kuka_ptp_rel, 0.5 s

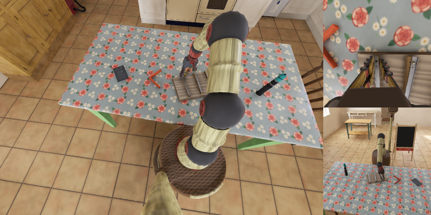R joints 24 24 35 82 15 44 -30, 585 -196 806, 2 18 -98, -8 -98 -18, 19. Torso joints 155. Base. Camera 34 169 1623, 38 -13 -91, -31 -95 0

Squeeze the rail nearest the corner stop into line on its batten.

GRIP(9.8)
